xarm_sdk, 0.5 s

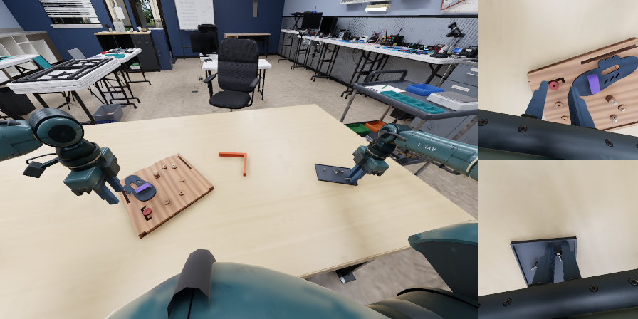R 435 -552 16, 4 15 -99, -97 25 0, 13. L 441 261 132, 0 0 -100, 100 -1 0, 32. Base. Head -12 42. Camera 111 -17 496, 73 -16 -67, -21 -98 0
right.set_servo_cartesian([435.1, -552.1, 16.4, -180.0, 9.0, -104.5])
right.set_gripper_position(101)
left.set_servo_cartesian([441.5, 261.0, 132.2, 179.7, 0.2, 89.7])
left.set_gripper_position(246)
base.move(0.0, 0.0, 0.0)
head.move(-12.1, 41.8)

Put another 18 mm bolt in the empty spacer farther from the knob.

right.set_servo_cartesian([435.4, -551.8, 32.2, -179.9, 8.9, -104.4])
right.set_gripper_position(0)
left.set_servo_cartesian([441.6, 260.7, 132.1, 179.8, 0.2, 89.7])
base.move(0.0, 0.2, 0.0)
